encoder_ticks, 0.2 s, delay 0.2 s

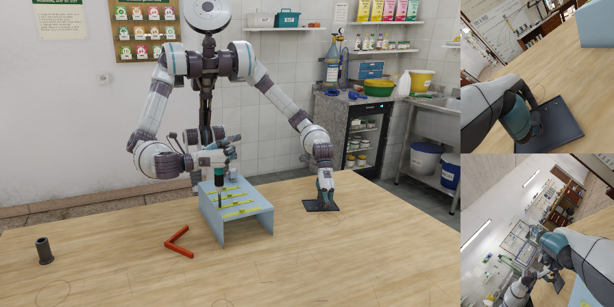R joints 54 26 -21 71 121 -76 11, 746 -108 351, -54 84 -1, 84 54 2, 0, tips 84 118 98, 32 49 82, 7 49 83. L joints 37 41 -30 89 42 -50 9, 744 316 15, 6 -5 -100, -97 25 -7, 0, tips 24 -46 133, 27 -72 135, 9 -54 93. Torso joints 530. Base. Camera 1755 -470 752, -88 30 -37, 33 94 -1
2665,2347,1805,2858,3430,1182,2175,0,84,118,98,32,49,82,7,49,83,2473,2516,1707,3060,2524,1484,2152,0,24,-46,133,27,-72,135,9,-54,93,530,0,0,2048

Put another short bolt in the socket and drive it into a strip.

2636,2248,1967,2848,3284,1080,2218,0,83,118,98,32,51,75,7,52,75,2475,2515,1706,3060,2521,1481,2153,0,24,-46,133,27,-72,135,9,-54,93,530,0,0,2048
